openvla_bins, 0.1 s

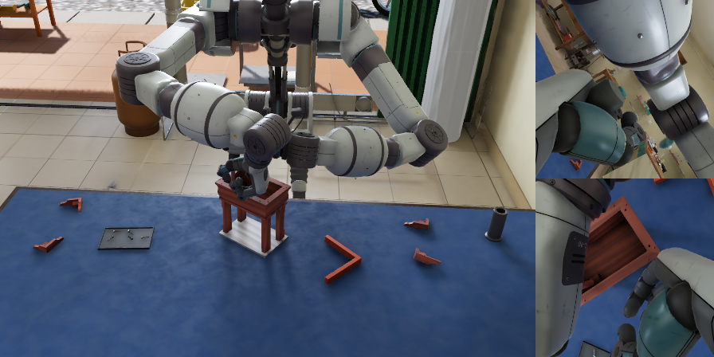R -107 11 1425, -79 20 58, 55 64 53, 2, tips 24 42 133, 27 75 135, 9 54 93. L -142 -153 1490, -70 -47 53, 71 -37 60, 0, tips 48 -77 128, 30 -52 81, 7 -50 80. Base. Camera 1803, 0 -83 -55

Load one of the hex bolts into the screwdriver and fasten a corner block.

128 128 128 128 128 128 5 128 128 128 128 128 128 128 128 128 131 128 126 130 126 131 0 128 128 128 128 128 128 128 128 128 128 128 128
